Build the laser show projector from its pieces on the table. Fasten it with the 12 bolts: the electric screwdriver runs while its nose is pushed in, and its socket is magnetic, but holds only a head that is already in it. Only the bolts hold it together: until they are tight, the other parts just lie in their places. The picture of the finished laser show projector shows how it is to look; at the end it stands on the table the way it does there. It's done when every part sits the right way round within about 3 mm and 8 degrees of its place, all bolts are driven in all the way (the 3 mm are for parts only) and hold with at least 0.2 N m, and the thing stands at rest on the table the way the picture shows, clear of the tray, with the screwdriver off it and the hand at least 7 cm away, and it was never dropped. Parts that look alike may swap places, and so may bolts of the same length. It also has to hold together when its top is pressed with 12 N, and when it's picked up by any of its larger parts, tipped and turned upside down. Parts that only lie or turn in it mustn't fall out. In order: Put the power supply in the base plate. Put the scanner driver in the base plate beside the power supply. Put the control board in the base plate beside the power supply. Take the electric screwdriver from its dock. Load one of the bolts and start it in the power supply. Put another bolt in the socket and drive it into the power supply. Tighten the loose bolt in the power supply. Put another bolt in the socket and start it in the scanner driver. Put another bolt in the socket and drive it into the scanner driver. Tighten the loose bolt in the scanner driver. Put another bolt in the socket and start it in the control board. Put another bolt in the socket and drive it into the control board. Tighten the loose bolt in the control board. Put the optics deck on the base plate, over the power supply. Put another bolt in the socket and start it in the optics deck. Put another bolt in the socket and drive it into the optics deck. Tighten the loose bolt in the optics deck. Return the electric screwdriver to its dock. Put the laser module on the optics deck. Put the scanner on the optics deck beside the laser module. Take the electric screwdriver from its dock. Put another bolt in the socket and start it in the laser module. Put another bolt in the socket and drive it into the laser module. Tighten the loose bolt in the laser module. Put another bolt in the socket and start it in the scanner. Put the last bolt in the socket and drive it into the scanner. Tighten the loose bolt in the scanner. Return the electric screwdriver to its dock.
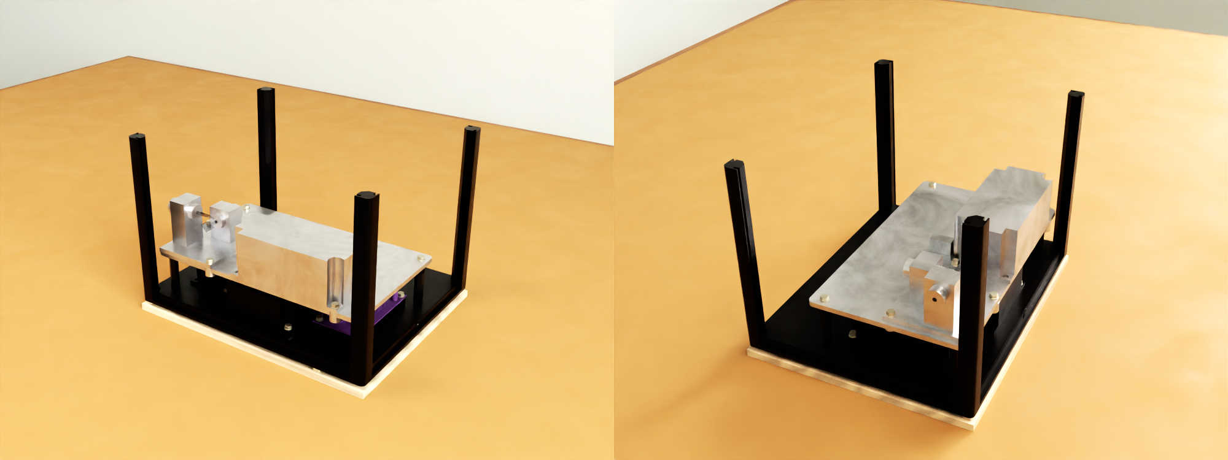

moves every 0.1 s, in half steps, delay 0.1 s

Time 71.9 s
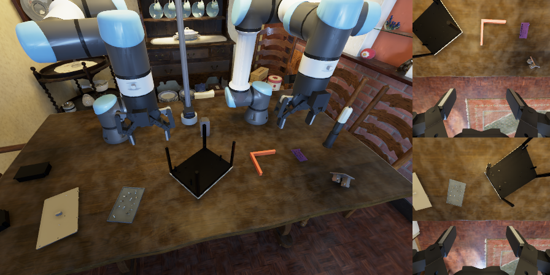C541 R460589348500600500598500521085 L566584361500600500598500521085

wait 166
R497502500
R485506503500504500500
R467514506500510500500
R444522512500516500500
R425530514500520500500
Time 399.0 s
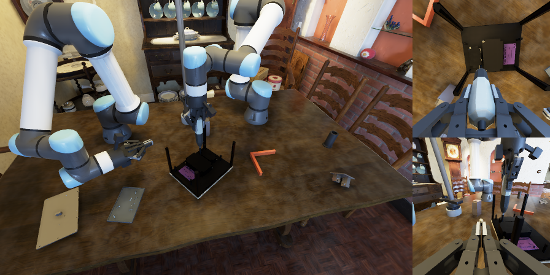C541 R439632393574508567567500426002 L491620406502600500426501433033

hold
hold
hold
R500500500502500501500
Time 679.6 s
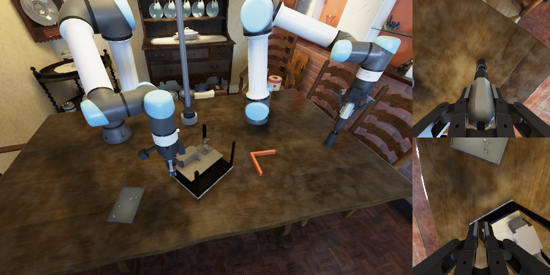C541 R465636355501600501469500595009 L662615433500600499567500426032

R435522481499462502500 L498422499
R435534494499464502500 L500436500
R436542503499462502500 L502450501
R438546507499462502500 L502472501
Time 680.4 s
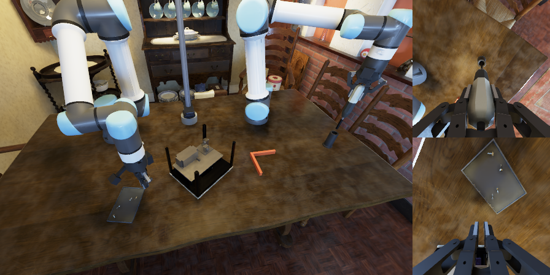C541 R438652353501600500423500564009 L662598433499600499567500426032

R444542506499466502500
R458532505499474502500
R472520503499482502500
R483510502499490502500
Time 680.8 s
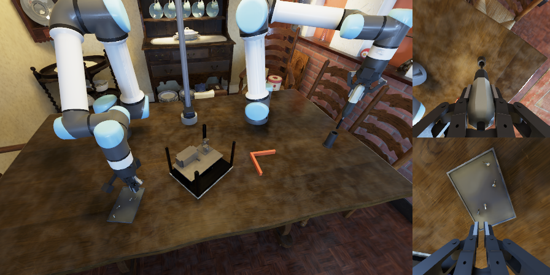C541 R427660355500600501410500545009 L662598433500600500567500426032

hold
hold
L500498500
hold
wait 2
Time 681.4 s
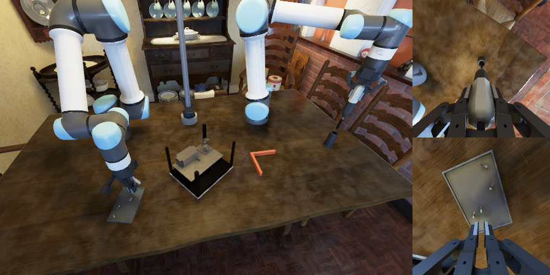C541 R426660355500600500409500542009 L662598433500600500567500426032

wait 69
R498506496501500498500
R496512492
R494518488503500500500
R493524484504500498500
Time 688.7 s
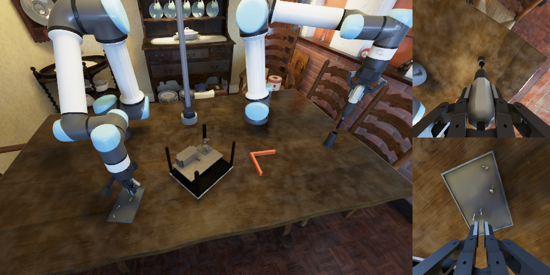C541 R425663353500600502409500542009 L662598433500600500567500426032

R494522488
R498518493
R501510498
R500508500
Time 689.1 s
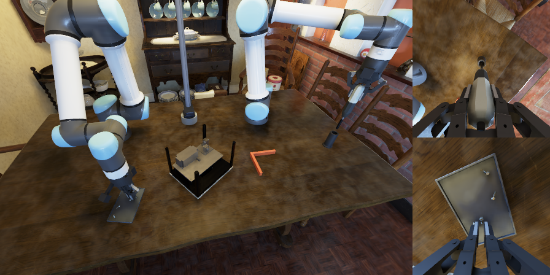C541 R424667351501600503409500542009 L662598433500600500567500426032

R500506500
R500506500
hold
R500502500
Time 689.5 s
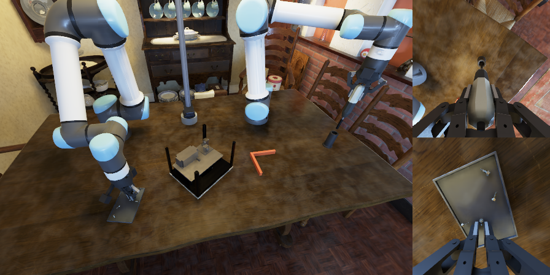C541 R424668351501600503409500542009 L662598433500600500567500426032

hold
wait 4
R500500500500500500495
hold
hold
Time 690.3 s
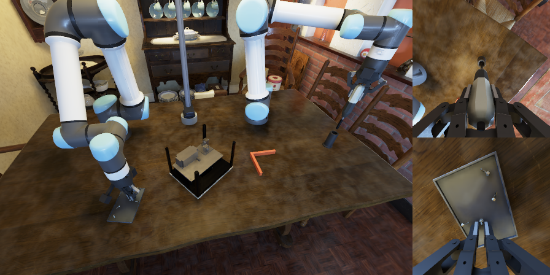C541 R424668351501600503409500542000 L662598433500600500567500426032

hold
hold
hold
R500498500
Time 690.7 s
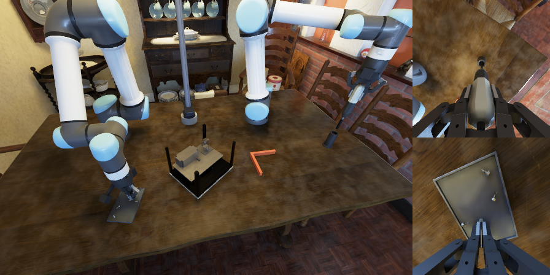C541 R424668351501600503409500542002 L662598433500600500567500426032

R500488500
R500478500
R500468500
R500466500
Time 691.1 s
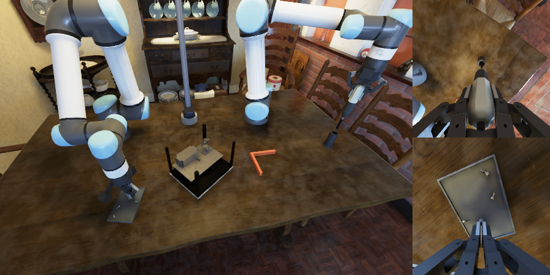C541 R424664352501600503409500542002 L662598433500600500567500426032

R501474498
hold
hold
hold
hold
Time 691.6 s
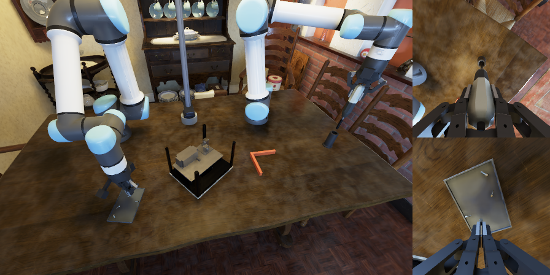C541 R424660351501600503409500542002 L662598433500600500567500426032

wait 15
R500498503503504500500
R501498506506510499500
R502494510510518500500
R504492514516524500500
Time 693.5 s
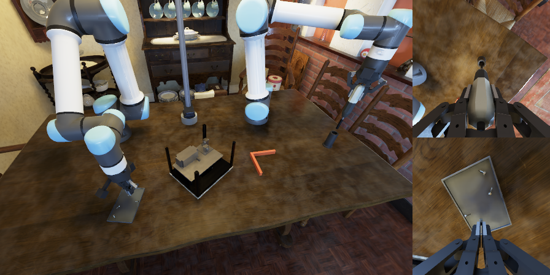C541 R425659353502600508414497551002 L662598433500600500567500426032

R504490514517530498500
R503492515518532499500
R506490515518532499500
R506490518518534499500
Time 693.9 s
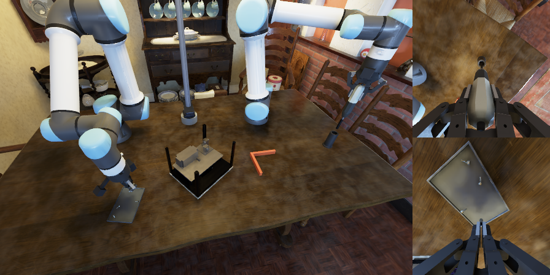C541 R426658356505598519426491567002 L662598433500600500567500426032

R505490517518532499500
R506490515520532501500
R507490516520532503500
R507490516520532503500 L498498499
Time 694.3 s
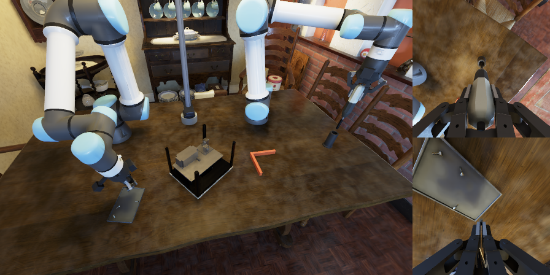C541 R427655360510595530445480581002 L662598433500600500567500426032

R505490517520532503500 L487496497500502500500
R505490517522532505500 L472494493500506500500
R506490515521532506500 L445492489500512500500
R506490515521530506500 L422490486500516500500
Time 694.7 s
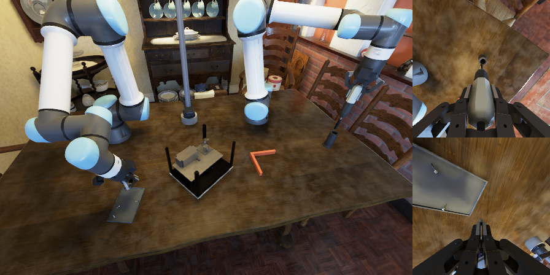C541 R428653363515590541467466588002 L655597432500600500564500423032

R503490515522530505500 L404486482500520500500
R506490515522530505500 L399484483499520502500
R505490517522530508500 L394484482499522502500
R505490517522530510500 L397486481499522502500
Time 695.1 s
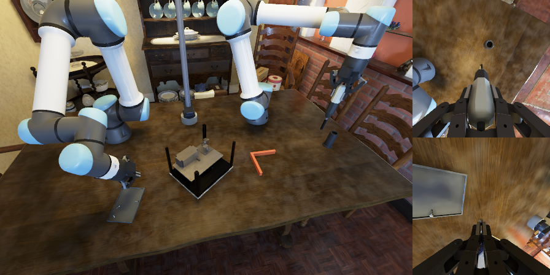C541 R430651367521584550489451586002 L634595428500600500551499414032

R503490515522530510500 L394488482502522501500
R504490514524528509500 L395486480500520500500
R506490515524528509500 L394486482499520502500
R506490515522528510500 L396484483499522502500
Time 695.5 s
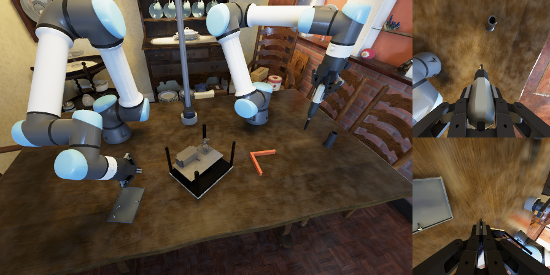C541 R431649370527576559511437577002 L611593424501600500537500407032

R506490515522528510500 L397486481500522503500
R504490514525526510500 L397486481500522503500
R504490514525526510500 L393486480500522503500
R504490514524526512500 L393484480499522502500
